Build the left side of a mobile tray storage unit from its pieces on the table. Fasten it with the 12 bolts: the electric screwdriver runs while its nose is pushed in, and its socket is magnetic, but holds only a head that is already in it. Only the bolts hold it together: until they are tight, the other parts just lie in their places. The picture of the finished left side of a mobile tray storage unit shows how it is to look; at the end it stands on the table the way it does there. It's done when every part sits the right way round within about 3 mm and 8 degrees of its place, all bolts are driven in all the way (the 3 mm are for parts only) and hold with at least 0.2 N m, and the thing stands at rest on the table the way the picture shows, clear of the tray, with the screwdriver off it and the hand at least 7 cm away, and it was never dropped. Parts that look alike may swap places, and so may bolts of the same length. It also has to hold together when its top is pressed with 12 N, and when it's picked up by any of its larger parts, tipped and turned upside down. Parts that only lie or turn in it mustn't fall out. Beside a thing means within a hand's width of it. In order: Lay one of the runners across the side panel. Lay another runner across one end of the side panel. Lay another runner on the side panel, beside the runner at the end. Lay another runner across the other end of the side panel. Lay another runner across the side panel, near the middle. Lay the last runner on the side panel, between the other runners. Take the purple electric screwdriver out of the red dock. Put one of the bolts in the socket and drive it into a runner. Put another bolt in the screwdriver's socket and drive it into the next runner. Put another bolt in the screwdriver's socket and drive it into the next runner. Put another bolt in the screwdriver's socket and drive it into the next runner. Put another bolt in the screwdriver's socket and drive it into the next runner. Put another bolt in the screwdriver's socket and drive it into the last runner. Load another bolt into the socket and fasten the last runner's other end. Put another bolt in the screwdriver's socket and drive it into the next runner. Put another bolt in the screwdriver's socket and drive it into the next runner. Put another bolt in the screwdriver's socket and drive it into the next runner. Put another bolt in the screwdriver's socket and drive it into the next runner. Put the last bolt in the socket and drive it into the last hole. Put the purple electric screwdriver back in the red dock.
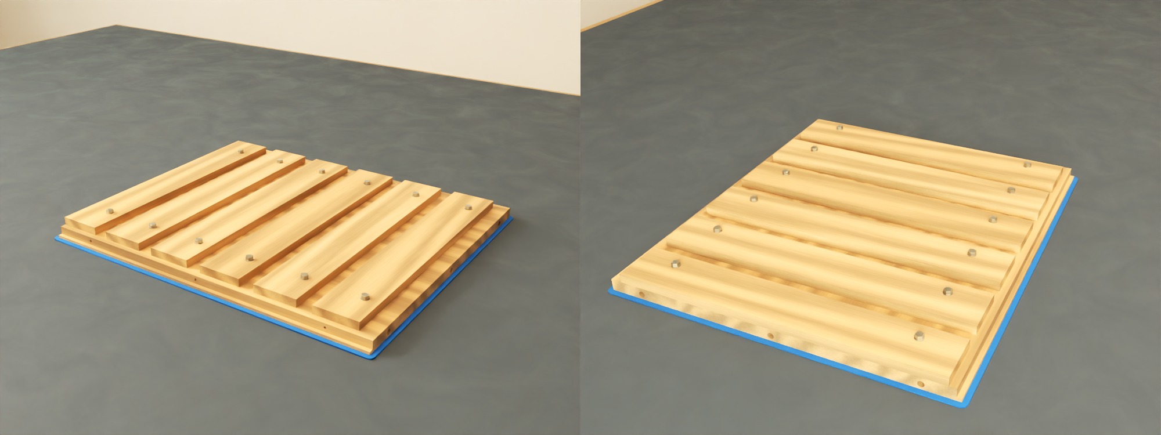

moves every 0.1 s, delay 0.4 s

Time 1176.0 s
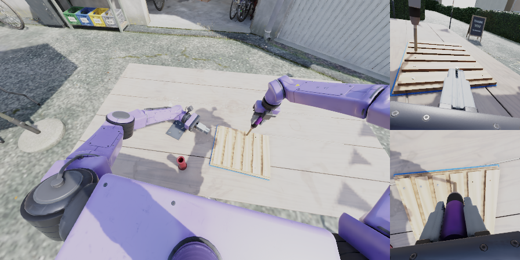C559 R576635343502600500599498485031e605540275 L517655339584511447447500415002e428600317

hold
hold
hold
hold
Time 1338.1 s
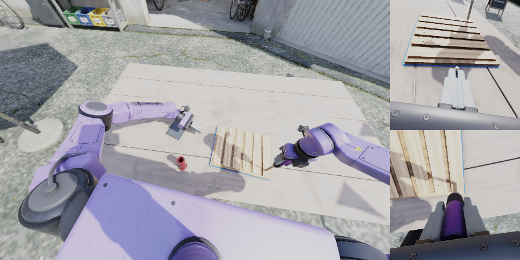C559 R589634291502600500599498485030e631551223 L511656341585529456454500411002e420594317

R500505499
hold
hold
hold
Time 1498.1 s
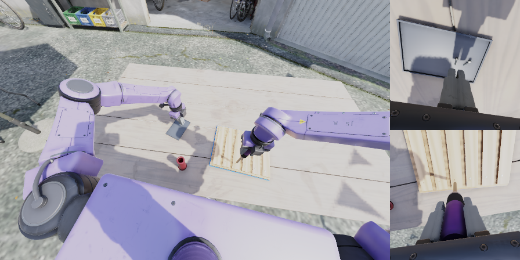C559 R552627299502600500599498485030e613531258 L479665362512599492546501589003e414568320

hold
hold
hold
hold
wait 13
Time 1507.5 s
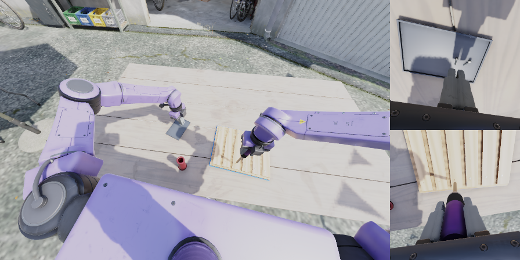C559 R552627299502600500599498485030e613531258 L479665362512599492546501589003e414568320

hold
hold
hold
hold
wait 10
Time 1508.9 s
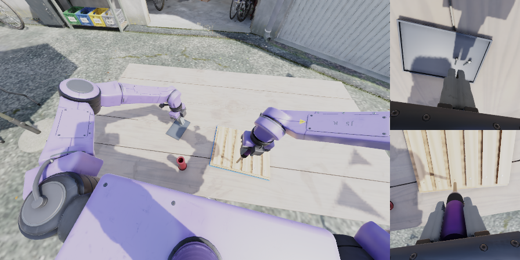C559 R552627299502600500599498485030e613531258 L479665362512599492546501589003e414568320

hold
hold
hold
hold
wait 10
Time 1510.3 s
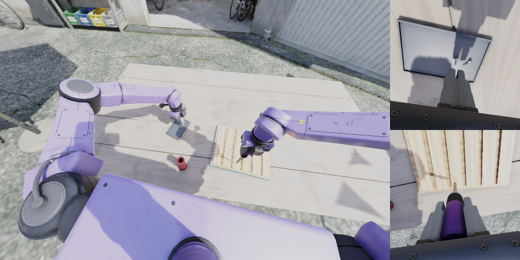C559 R552627299502600500599498485030e613531258 L479665362512599492546501589003e414568320

hold
hold
hold
hold
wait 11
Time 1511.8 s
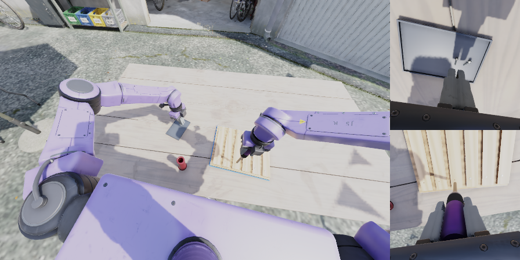C559 R552627299502600500599498485030e613531258 L479665362512599492546501589003e414568320

hold
hold
hold
hold
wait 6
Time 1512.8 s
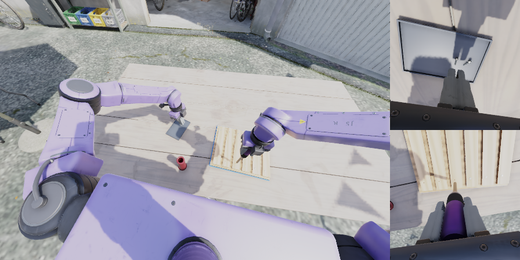C559 R552627299502600500599498485030e613531258 L479665362512599492546501589003e414568320

hold
hold
hold
hold
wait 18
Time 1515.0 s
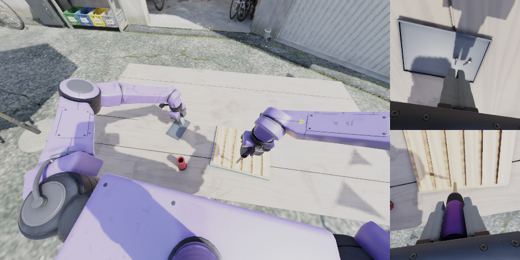C559 R552627299502600500599498485030e613531258 L479665362512599492546501589003e414568320

hold
hold
hold
hold
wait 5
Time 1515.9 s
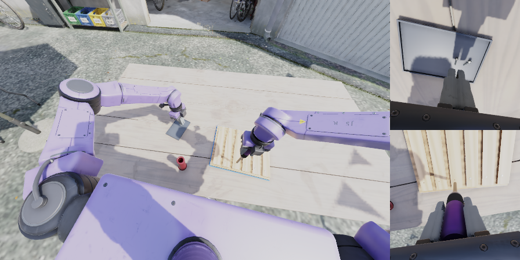C559 R552627299502600500599498485030e613531258 L479665362512599492546501589003e414568320

hold
hold
hold
hold
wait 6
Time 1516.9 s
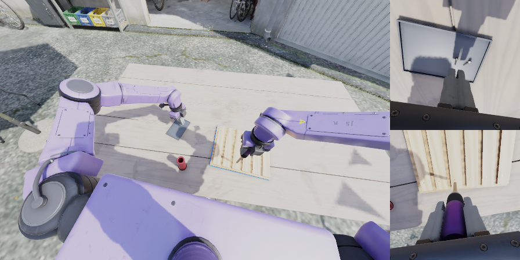C559 R552627299502600500599498485030e613531258 L479665362512599492546501589003e414568320

hold
hold
hold
hold
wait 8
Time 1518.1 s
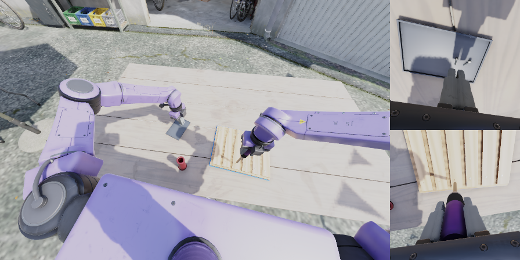C559 R552627299502600500599498485030e613531258 L479665362512599492546501589003e414568320

hold
hold
hold
hold
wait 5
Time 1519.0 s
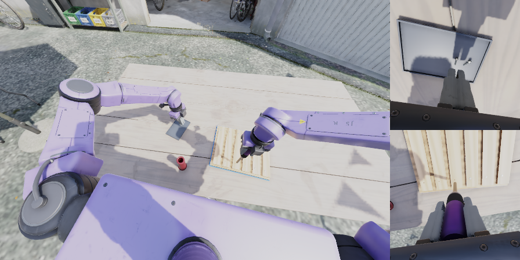C559 R552627299502600500599498485030e613531258 L479665362512599492546501589003e414568320

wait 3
R500501500 L499503500
R500503501 L499507499500501500500
R500507502 L499513499499502500500
R500510502 L500518498499503500500
R500511502 L500517499
R500510501 L500513500
R500507501 L499507500
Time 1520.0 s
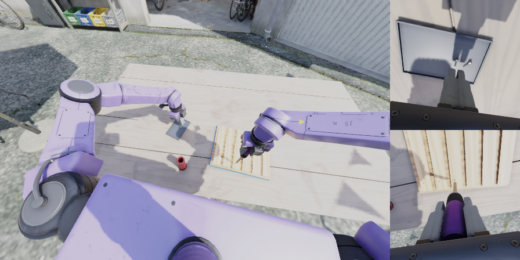C559 R552628300502600500599498485030e613532259 L479666362512599492547501588003e414569320

R500505500 L498504501501500500500
R500504500 L497503501501500501500
R500503500 L497502501502500502500
R500502500 L498502501503500504500
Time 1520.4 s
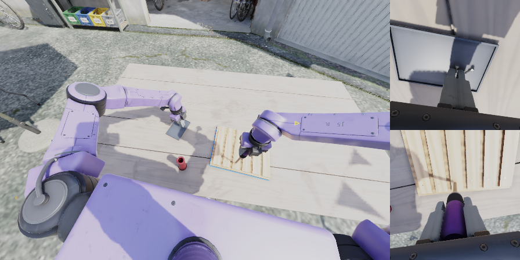C560 R552631300502600500599498485030e613533261 L479671362512599491549502587003e416572321

R500501500 L500501500503500505500
L500501500503500506500
L500502500502500505500
L500502500502500504500
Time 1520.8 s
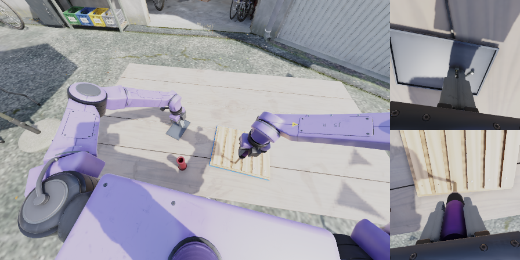C559 R552633300502600500599498485030e613534261 L478672362510599493549501587003e416572321

hold
hold
hold
hold
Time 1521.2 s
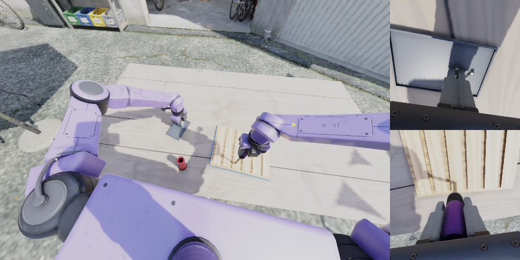C559 R552633301502600500599498485030e612534262 L478672362504600496549502587003e418571322

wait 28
L500501499500500500495
R499500500
R499501500
R499502500
R500503499
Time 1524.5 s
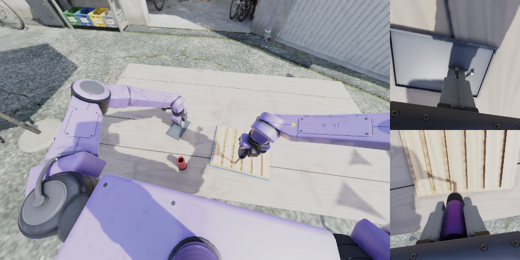C559 R552633301502600500599498485030e612534262 L478672362503600497548501587003e419571322

R500505499
R500506499
R500506500 L501496500500501500500
L501488500
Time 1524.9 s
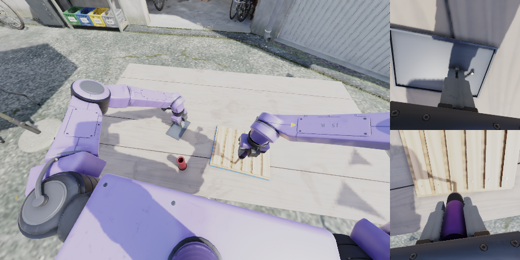C559 R551633301502600500599498485030e612534262 L478672362503600497548501587002e419571322

L503483499503508504500
R501504500 L507483496506517509500
L511488493511527514500
L515492493514533517500
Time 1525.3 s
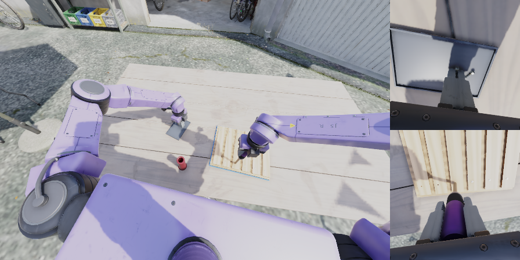C559 R551634301503600500599498485030e612534263 L478672362503600497549501587002e419570322

L516495493517536517500
R500504499 L517495493519537515500
R500504499 L518495494521537513500
L520494494523537510500
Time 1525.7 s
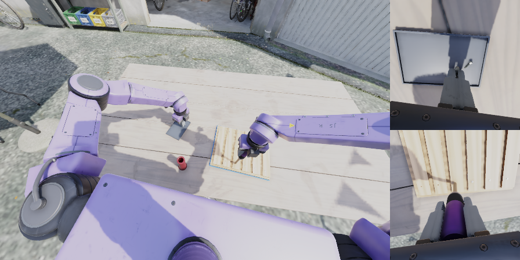C559 R552634301503600500599498485030e612534263 L481667361493600505565500576002e424564323

R501504500 L521495494523537508500
L523494493524538505500
R501504500 L524494492524538502500
L525494491524538500500
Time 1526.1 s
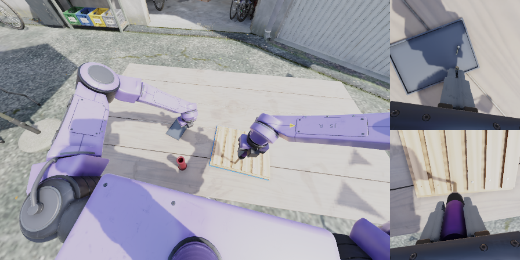C559 R551635301502600501599498485030e612534263 L486665358484593532591501542002e435557324

L526493491524537497500
L527492490524537494500e508504500
R500504500 L529492489523538491500
L529492487522538489500
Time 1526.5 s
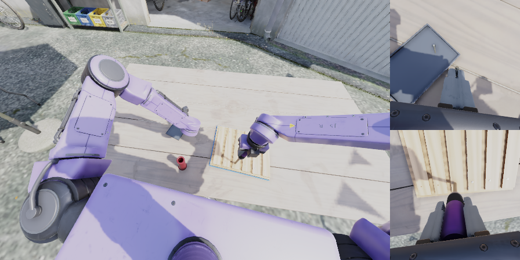C559 R552635301502600500599498485030e612534263 L494663355499580560600501500002e441553324

L529492485521538487500
R500505500 L528491484520538484500
L527491483518538482500e485524503
L526491482516537481500
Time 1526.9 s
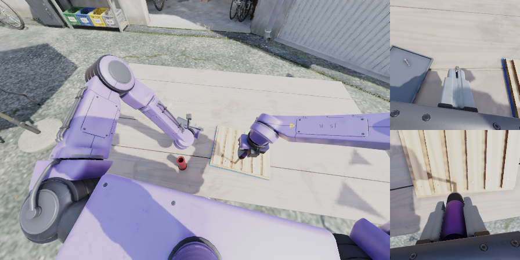C559 R551634301502600500599498485030e612534263 L502660351533560573591501458002e443555324

L523492483513534481500
R501505500 L519494484510530483500
L513495488506524487500
L509496492504517491500
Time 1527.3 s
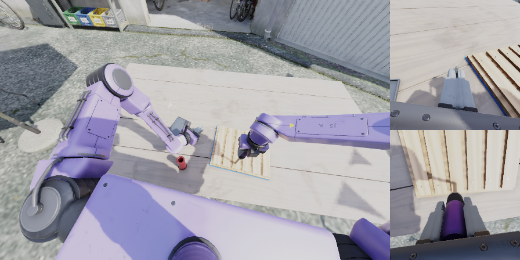C559 R552635301503600500599497485030e612534263 L512658345571535561565500424002e439563325

L505498496502510494500
hold
R501505499 L501500500
hold
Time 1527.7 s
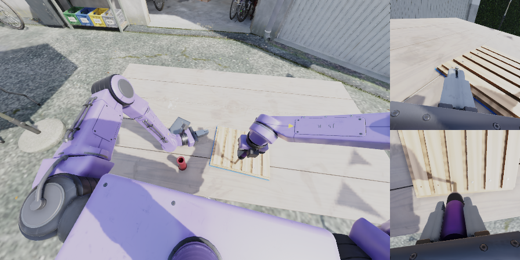C559 R552635301503600500599498485030e612535263 L517656340592515536536500407002e438569325

hold
R500505500
hold
R500505500
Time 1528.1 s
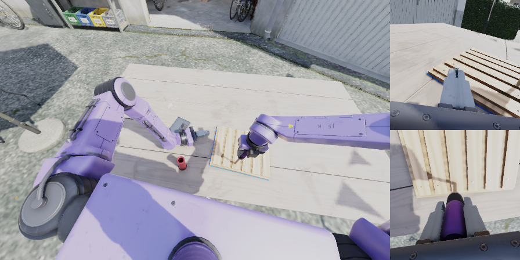C559 R552635301502600500599498485030e612535263 L518656339595511530531500405002e438570325

hold
hold
hold
R501505500
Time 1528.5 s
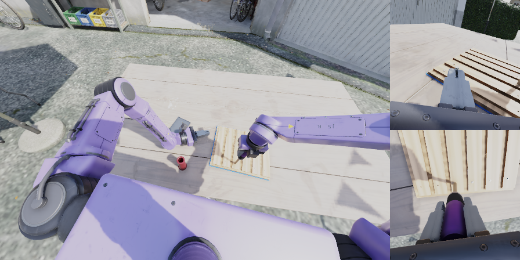C559 R551636301503600501599498485030e612535264 L518656339595511531531500405002e438570325

hold
hold
hold
hold
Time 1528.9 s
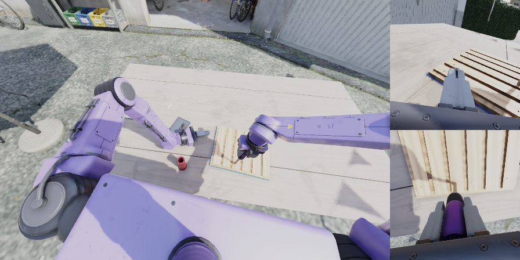C559 R551636301503600501599497485030e612535264 L518656339595511531531500405002e438570325

hold
hold
hold
hold
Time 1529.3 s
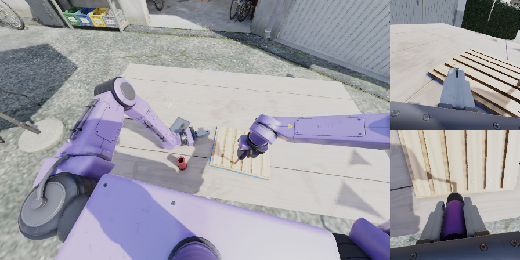C559 R552636301502600500599498485030e612535264 L518656339595511531531500405002e438570325

hold
hold
hold
hold
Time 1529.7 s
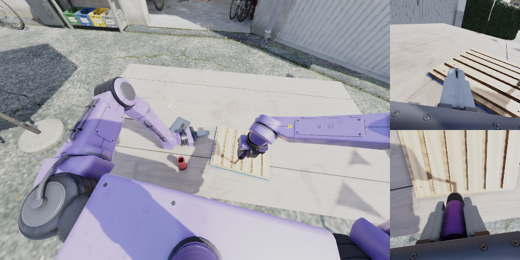C559 R552636301502600500599498485030e612535264 L518656339595511531531500405002e438570325

hold
hold
hold
hold
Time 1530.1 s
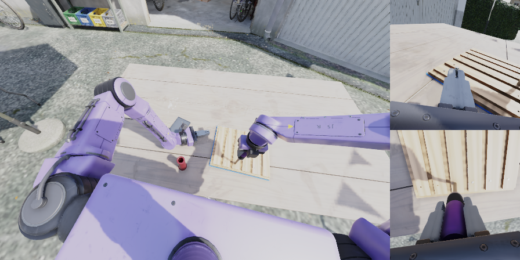C559 R551636301502600500599498486030e612535264 L518656339595511531531500405002e438570325

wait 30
R501502500
R501501500
R501497500
R500493501
R496484504
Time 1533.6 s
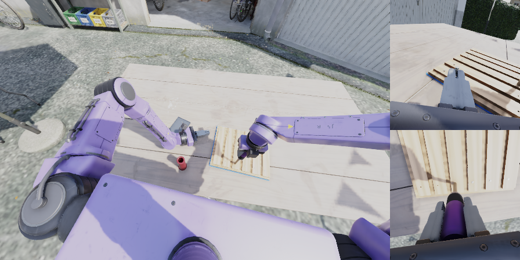C559 R552636301502600500599498485030e612535264 L518656339595511531531500405002e438570325

R490475510
R479469522
R469471532
R462475541
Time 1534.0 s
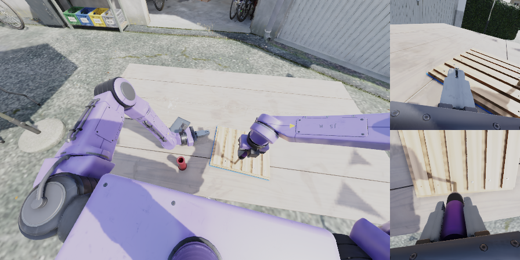C559 R551634301502600500599498485030e612534262 L518656339595511531531500405002e438570325

R458477545
R458477546
R458476546
R459476545
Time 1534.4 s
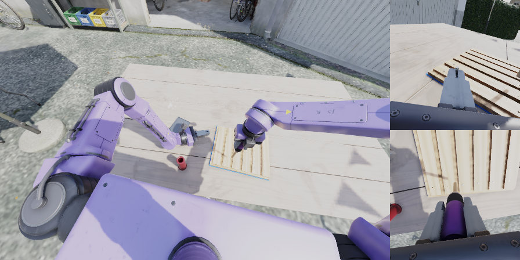C559 R543624310503600500599497485030e605531268 L518656339595511531531500405002e438570325

R460477543
R465480539
R470483534
R479487525
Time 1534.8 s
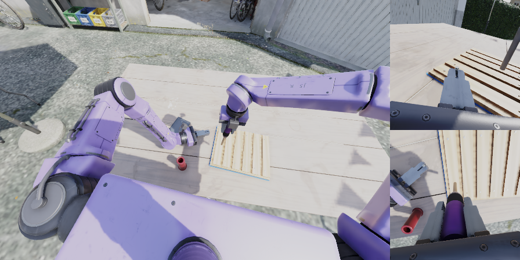C559 R529617325503600500599497485030e592530278 L518656339595511531531500405002e438570325

R486490516
R493494508
hold
hold
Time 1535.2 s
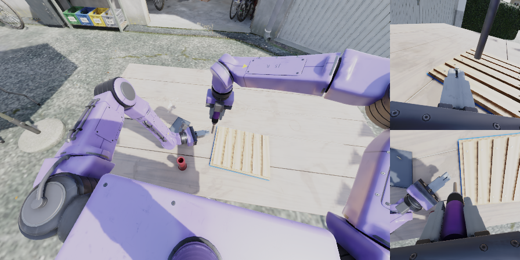C560 R518611337502600500599498485030e580531284 L518656339595511531531500405002e438570325

hold
hold
hold
hold
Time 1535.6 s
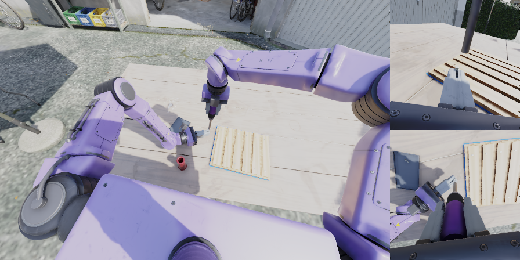C559 R517610339502600500599498485030e578532285 L518656339595511531531500405002e438570325

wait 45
R500501500
R501504501
R501509502e498504501
R502514504
R502516503
R501514503
R500511501
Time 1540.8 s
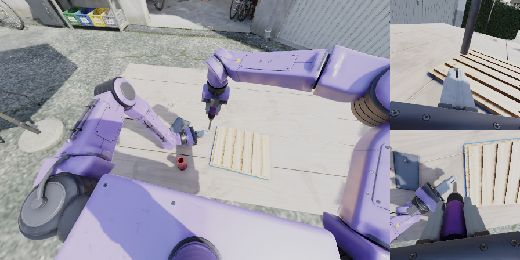C559 R517611339502600500599498485030e578532286 L518656339595511531531500405002e438570325

R500509500
R500507500
R500506500
R500506500
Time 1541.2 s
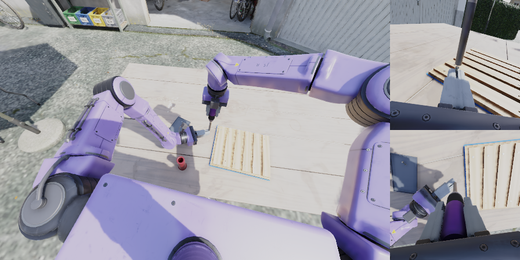C560 R517615340502600500599498485030e577534287 L518655339595511531531500405002e437569325

hold
hold
hold
hold
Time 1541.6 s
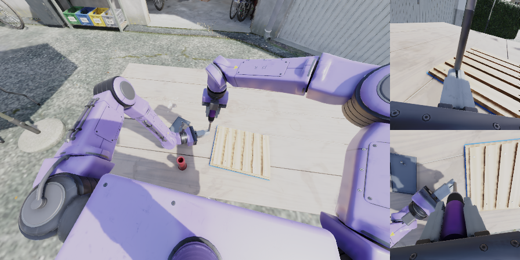C559 R517617341502600500599498485030e577535287 L518656339594512531531500405002e438569325

hold
R500501499
R500500499
R500498499
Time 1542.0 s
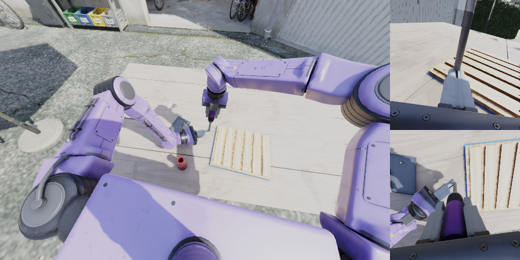C559 R517617341502600500599498485030e577535287 L518655339595512531531500405001e438569325

R500498500
R500498500
hold
hold
